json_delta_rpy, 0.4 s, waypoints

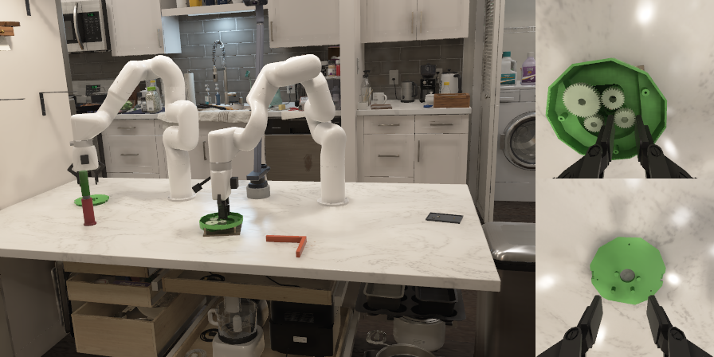R 176 -706 103, -2 -2 -100, -55 84 -1, 58. L 406 -3 64, 1 0 -100, -99 -11 -1, 27. Camera 2055 645 603, -93 -27 -24, -27 96 -5

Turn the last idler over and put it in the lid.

{"right": {"position": {"x": -0.1, "y": 0.2, "z": -0.2}}, "left": {"position": {"x": 2.3, "y": -2.8, "z": -0.7}, "rotation": {"roll": 0.0, "pitch": 0.0, "yaw": -3.5}, "grip": 0.19}}
